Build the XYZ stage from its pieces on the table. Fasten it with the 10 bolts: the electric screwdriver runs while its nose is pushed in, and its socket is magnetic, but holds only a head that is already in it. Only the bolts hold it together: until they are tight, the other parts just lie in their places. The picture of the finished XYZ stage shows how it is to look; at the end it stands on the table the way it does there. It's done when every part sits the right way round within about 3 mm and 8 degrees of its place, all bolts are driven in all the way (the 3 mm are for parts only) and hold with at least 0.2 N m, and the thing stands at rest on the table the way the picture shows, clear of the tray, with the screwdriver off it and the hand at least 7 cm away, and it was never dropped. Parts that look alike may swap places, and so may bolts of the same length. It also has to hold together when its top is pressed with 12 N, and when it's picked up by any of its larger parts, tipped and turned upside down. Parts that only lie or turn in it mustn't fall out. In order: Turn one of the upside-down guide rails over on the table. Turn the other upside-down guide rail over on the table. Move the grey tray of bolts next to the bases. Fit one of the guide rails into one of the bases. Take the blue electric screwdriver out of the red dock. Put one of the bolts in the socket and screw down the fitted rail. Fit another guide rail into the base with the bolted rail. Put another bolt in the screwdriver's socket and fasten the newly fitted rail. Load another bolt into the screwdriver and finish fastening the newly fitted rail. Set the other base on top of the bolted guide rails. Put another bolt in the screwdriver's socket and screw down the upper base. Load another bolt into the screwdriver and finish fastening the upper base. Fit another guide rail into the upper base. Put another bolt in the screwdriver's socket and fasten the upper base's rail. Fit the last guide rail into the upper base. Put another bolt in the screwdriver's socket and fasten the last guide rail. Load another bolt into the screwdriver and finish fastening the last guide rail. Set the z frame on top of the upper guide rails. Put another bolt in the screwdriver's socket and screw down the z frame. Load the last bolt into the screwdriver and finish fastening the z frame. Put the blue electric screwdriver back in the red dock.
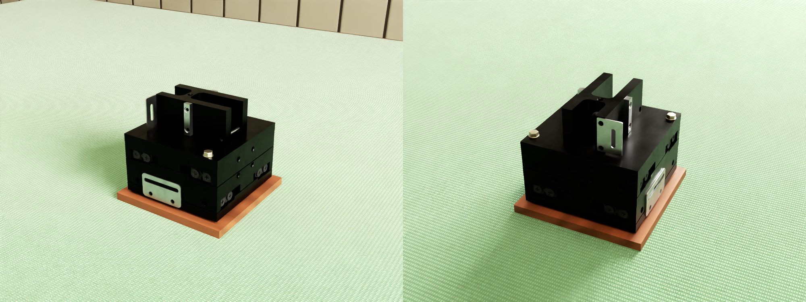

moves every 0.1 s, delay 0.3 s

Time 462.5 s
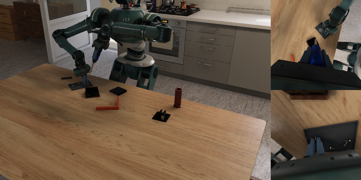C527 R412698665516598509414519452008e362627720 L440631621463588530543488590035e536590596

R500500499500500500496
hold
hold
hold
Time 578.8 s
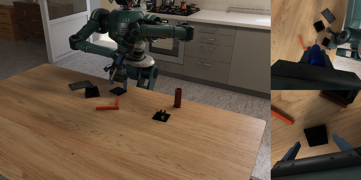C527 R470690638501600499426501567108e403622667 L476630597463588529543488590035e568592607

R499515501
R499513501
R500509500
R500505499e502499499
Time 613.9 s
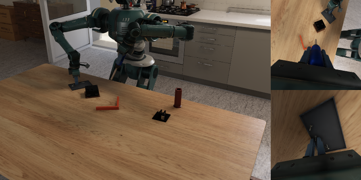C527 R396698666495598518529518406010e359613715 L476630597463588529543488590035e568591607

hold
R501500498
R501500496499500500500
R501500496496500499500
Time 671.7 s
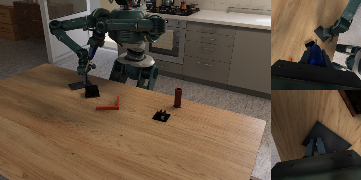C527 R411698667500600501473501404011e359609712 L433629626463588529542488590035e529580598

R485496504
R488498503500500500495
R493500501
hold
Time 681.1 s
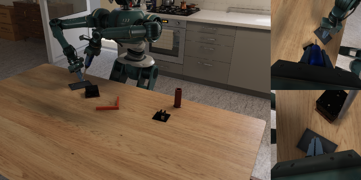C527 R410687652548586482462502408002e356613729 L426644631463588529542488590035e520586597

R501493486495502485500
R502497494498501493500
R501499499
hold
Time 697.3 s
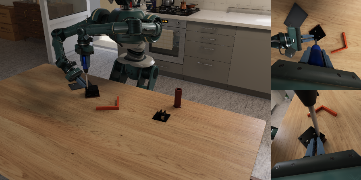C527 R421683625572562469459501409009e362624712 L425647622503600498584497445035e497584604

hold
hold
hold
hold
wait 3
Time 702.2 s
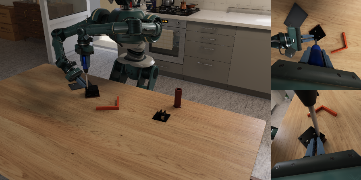C527 R421683625572562469459501409009e362624712 L425647622503600498584497445035e497584604

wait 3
R500501501 L501500500
R500503503 L501501500
R499504503499500501500 L501503500
R499504502 L501503501
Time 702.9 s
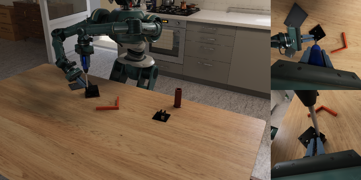C527 R421683625572562469459501409009e362624712 L425647622503600498584497445035e497584604

R500503500 L500503500
L500503500
hold
R500501500 L500501501
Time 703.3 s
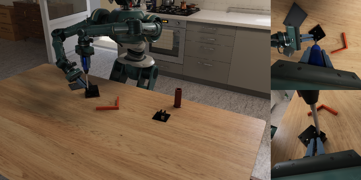C527 R421685626572562468459500409009e362624713 L425649622503600498584497445035e497584604

hold
L500501500
L500501500
L500501500
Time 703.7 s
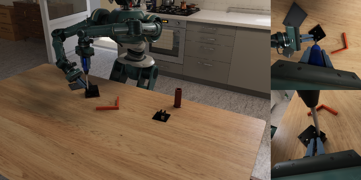C527 R421685625572562468459500409009e362624713 L425650622503600498584497445035e497585604

hold
hold
hold
hold
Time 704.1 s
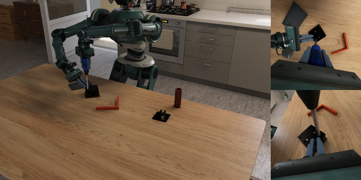C527 R421685625572562468459500409009e362625713 L425651622503600498584497445035e497585604

hold
L500500500
L500502500
L500505500
L500506500500501500500
L500506500
L500507500
L500506500500501500500
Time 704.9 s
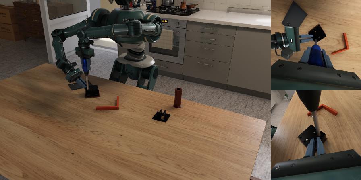C527 R421685625572562468459500409009e362625713 L425652622503600498584497445035e497586604

hold
L500505500
L500505500500501500500
L500505500
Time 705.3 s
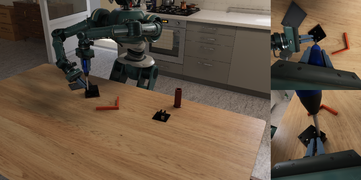C527 R421685626572562468459500409009e362625713 L425653622503600498583497444035e497586604

L500505500
L500506500
L500506500500501500500
hold
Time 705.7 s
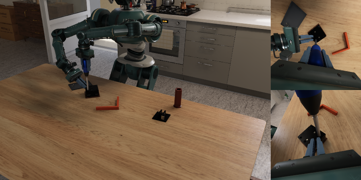C527 R421685626572562468459500409009e362625713 L425653622503600498582496443035e497587604

hold
L500505499500501500500
L500506499
L500506500500501500500
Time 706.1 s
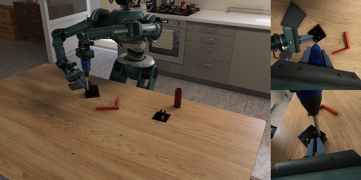C527 R421685626572562468459500409009e362625713 L425654622503600497582496443035e496587604

hold
hold
L501505499500501500500
hold
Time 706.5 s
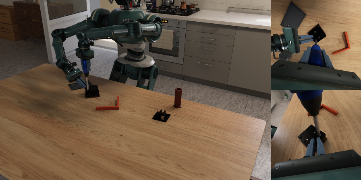C527 R421685626572562468459500409009e362625713 L425654622503600497581496442035e496587604

L500506499500501500500
L500506500500501500500
hold
hold
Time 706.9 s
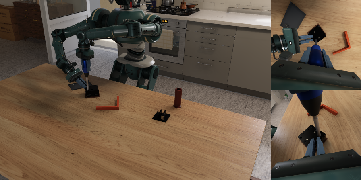C527 R421685626572562468459500409009e362625713 L425654622503600497581496441035e496587604

L500505499500501500500
hold
L500506499500501500500
hold
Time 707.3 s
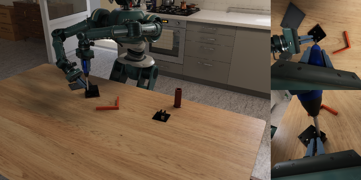C527 R421685626572562468459500409009e362625713 L425654622503600497580496440035e496587604

L501505500500501500500
hold
L500506500
L500506499500501500500
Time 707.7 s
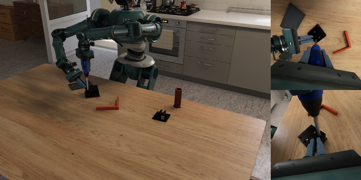C527 R421685626572562468459500409009e362625713 L425654622503600497579496439035e496587604

hold
hold
L500505500500501500500
hold
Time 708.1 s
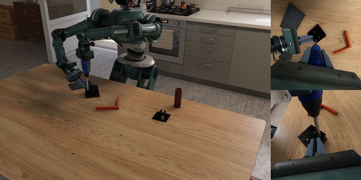C527 R421685626572562468459500409009e362625713 L425654622503600497579496438035e496587604

L500506500
L500506499500501500500
hold
hold
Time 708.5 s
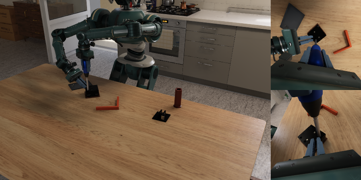C527 R421685626572562468459500409009e362625713 L425654622503600497578496438035e496587604

L501505500500501500500
hold
L500506500
L500506499500501500500
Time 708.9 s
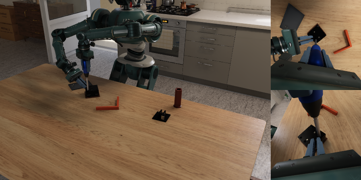C527 R421685626572562468459500409009e362625713 L425655622503600497578496437035e496588604

hold
hold
L500499500500500500500
L500499499500500500500
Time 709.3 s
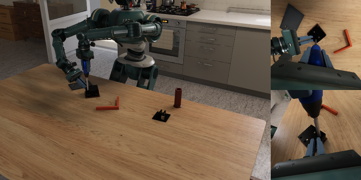C527 R421685626572562468459500409009e362625713 L425655622503600497577496436035e496588604

L500502499
hold
hold
hold
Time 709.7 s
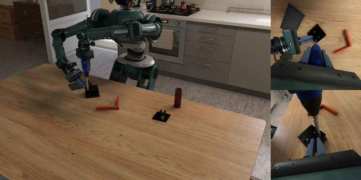C527 R421685626572562468459500409009e362625713 L425654622503600497577496436035e496587604

hold
hold
hold
hold
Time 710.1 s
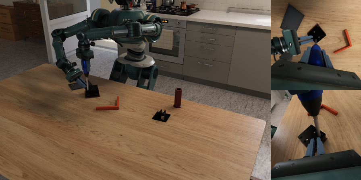C527 R421685626572562468459500409009e362625713 L425654622503600498577496436035e496587604

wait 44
L500502500500499500500
R500502500 L500500500500497500500
L500497500500495500500
L500493499500493501500
L503486498501491501500
R501501500 L508480495501489502500
R501497500 L517481491502485503500
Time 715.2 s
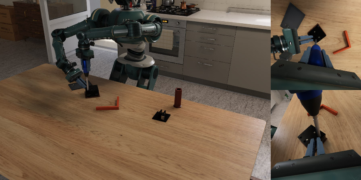C527 R421685625572562468459500409009e362625713 L425654622503600498580496440035e496587604

R501490500 L527483485504478504500
R502482499499498502540 L536485481506472505500
R506479498497495506540 L539487479508470505500
R511482495493490513540 L540489477508470504500e557499493
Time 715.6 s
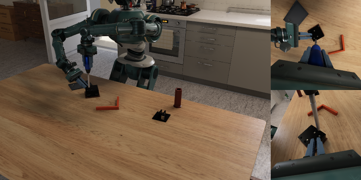C527 R421683626572562468459500409009e362624713 L432646618498600501592502462035e507583601

R518490493490482521540 L542489476509469504500
R524498492488476526540 L543489476510469503500
R527503492488471529540 L543489477511470503500
R526504492490469529540 L541489478511470502500
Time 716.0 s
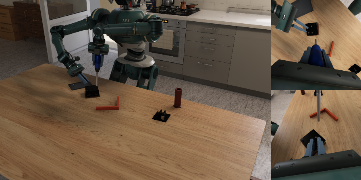C527 R425676624564572472475485404021e362616708 L449641609488599510599511507035e532583597

R525503491492468527540 L541488478512470502500
R525503491495466526540e535477453 L542488478513470501500e546507516
R526503492497465525540 L542489478513471501500
R526502492500464524540 L541489478514472500500
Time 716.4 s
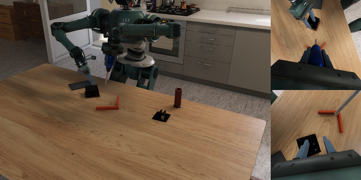C527 R437677620540590483528471409057e371606689 L467636600478596519585510551035e555587601

R524501492502465522535 L538489478514474500500
R520501493503469518500 L533491481513477499500
R515501495503478513500 L524493487509484499500
R508500497502487508500 L514495493505490500500
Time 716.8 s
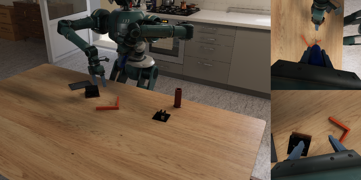C527 R449679617512599496577488437093e390599671 L484632591467591527557496582035e570592608

R503500498 L505497497502496500500
hold
R500500500
R500500501500500500500 L500500500500500500500
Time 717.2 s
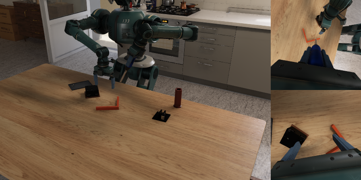C527 R453679616499600500590501456110e399599666 L491630587463588529542488590035e575593611

hold
B500501500
B500504500
B500508500
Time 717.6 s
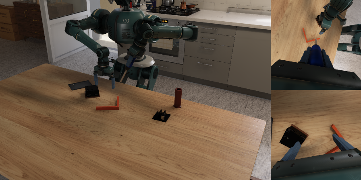C527 R453679616499600500590501456110e400599666 L491630587463588529542488590035e575593611

L501499500 B500512500
B501515499
B501518499
B501520499
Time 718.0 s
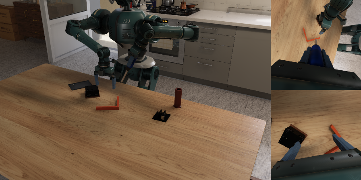C527 R456679615499600500590501456110e402599664 L493630585463588529542488590035e577593609

B500523499
B500526499
B501529499
B501532499
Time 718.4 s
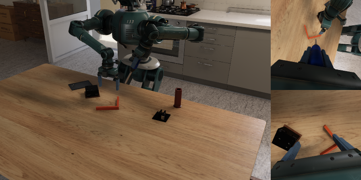C527 R461679610499600500590501456110e407599661 L499630581463588530543488590035e582593606

R500500499 B501533499
B501535499
B501536499
B501538498
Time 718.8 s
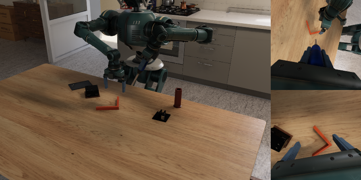C527 R472679602499600500590501456110e420599652 L510630573463588530543488589035e594593597

B501539498
B501540499
B501540499
B501541499
